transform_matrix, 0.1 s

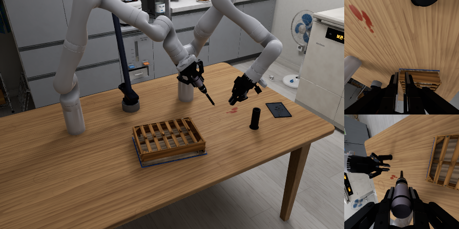R 396 185 306, 6 54 -84, -12 -83 -54, 31. L 432 379 167, -28 -40 -87, 93 -34 -14, 14. Camera 1466 -515 955, -74 39 -55, 48 88 -1
right matrix: 0.990 -0.123 0.064 0.396 -0.138 -0.831 0.539 0.185 -0.013 -0.542 -0.840 0.306; gripper: 0.031
left matrix: 0.235 0.931 -0.280 0.432 0.851 -0.337 -0.404 0.379 -0.470 -0.143 -0.871 0.167; gripper: 0.014

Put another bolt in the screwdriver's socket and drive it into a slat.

right matrix: 0.998 0.005 0.060 0.383 -0.024 -0.878 0.479 0.161 0.055 -0.479 -0.876 0.311; gripper: 0.021
left matrix: 0.277 0.922 -0.271 0.433 0.858 -0.364 -0.363 0.431 -0.434 -0.132 -0.891 0.157
